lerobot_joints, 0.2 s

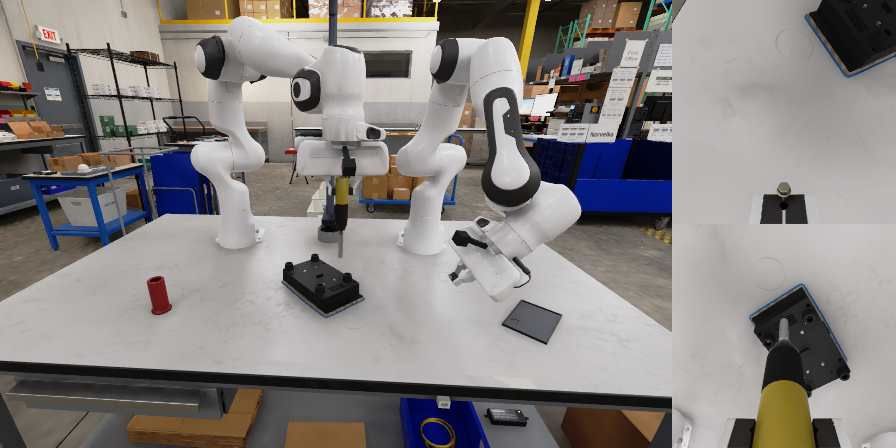R joints 34 11 12 106 -3 64 37, 489 66 324, 0 -1 -100, 17 -99 1, 30. L joints -19 15 9 136 56 56 54, 527 334 131, -1 -73 -68, -95 -20 22, 2. Camera 1169 94 487, -94 -6 -34, -6 100 1
{"right_j1.pos": 33.8, "right_j2.pos": 10.7, "right_j3.pos": 11.9, "right_j4.pos": 106.1, "right_j5.pos": -2.6, "right_j6.pos": 64.1, "right_j7.pos": 36.7, "right_grip.pos": 38, "left_j1.pos": -19.2, "left_j2.pos": 15.1, "left_j3.pos": 9.0, "left_j4.pos": 135.6, "left_j5.pos": 55.5, "left_j6.pos": 56.3, "left_j7.pos": 53.9, "left_grip.pos": 2}

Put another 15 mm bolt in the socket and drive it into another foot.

{"right_j1.pos": 35.2, "right_j2.pos": 19.1, "right_j3.pos": 12.1, "right_j4.pos": 94.0, "right_j5.pos": -4.3, "right_j6.pos": 67.3, "right_j7.pos": 38.4, "right_grip.pos": 1, "left_j1.pos": -20.4, "left_j2.pos": 20.1, "left_j3.pos": 12.6, "left_j4.pos": 133.2, "left_j5.pos": 65.2, "left_j6.pos": 63.0, "left_j7.pos": 43.3, "left_grip.pos": 0}
